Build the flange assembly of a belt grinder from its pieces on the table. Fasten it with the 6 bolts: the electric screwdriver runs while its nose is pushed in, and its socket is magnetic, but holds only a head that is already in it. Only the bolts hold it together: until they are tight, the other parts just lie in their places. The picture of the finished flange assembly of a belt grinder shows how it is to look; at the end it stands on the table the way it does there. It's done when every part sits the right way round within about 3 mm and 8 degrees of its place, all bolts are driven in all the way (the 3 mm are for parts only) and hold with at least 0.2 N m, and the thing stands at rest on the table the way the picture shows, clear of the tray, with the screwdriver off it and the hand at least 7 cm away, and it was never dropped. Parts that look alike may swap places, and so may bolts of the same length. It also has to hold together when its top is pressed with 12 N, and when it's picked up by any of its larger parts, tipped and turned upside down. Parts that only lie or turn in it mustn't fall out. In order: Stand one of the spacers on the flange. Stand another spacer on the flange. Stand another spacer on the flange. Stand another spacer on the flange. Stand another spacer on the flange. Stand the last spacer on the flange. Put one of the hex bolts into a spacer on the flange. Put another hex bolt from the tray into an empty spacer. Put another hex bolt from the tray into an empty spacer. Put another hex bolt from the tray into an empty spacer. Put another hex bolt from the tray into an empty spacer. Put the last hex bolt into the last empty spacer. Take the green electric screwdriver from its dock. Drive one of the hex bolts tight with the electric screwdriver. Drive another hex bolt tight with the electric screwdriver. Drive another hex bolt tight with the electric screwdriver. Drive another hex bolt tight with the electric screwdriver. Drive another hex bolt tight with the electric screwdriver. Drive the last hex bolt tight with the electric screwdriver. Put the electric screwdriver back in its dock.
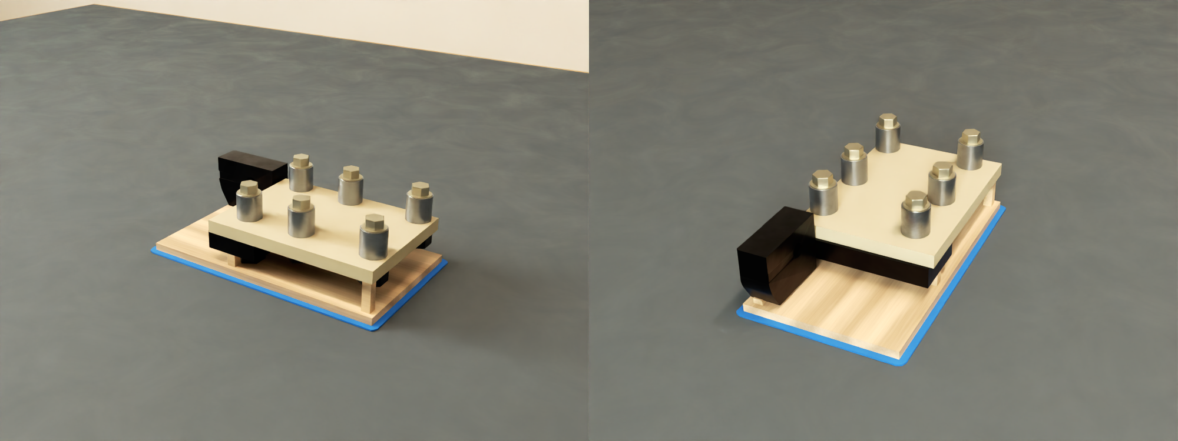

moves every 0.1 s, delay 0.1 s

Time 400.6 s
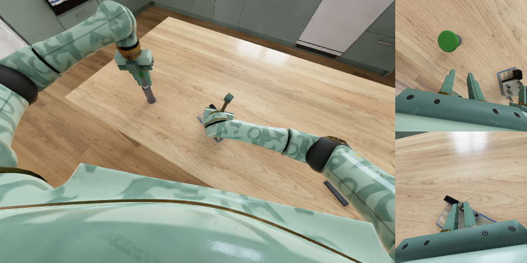C563 R526634343518567572596502473014e582586276 L449606357500600500600500500029e398558305

R500504500
R500505500
R500505500
R500504499
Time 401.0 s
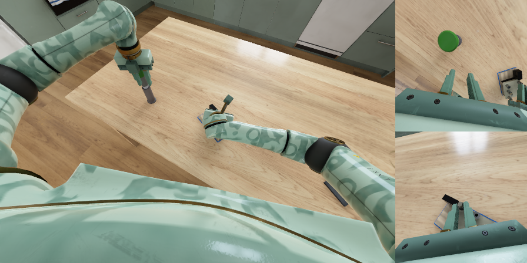C563 R526637344518567572596502473014e582587276 L449606357500600500600500500029e398558305

R500502499
hold
R500500500500500500514
R500500500500500500509
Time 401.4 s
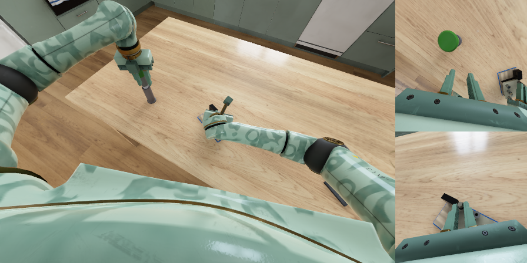C563 R526638344518567572596502474014e581587276 L449606357500600500600500500029e398558305

hold
hold
R500499499
hold
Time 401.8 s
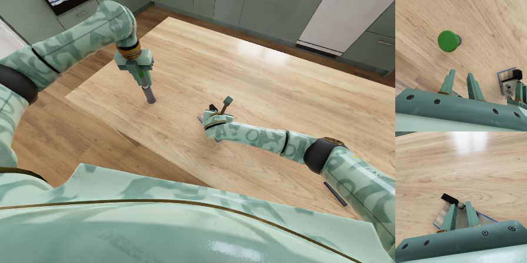C563 R526638344518567572596502473023e581587276 L449606357500600500600500500029e398558305

hold
hold
hold
hold
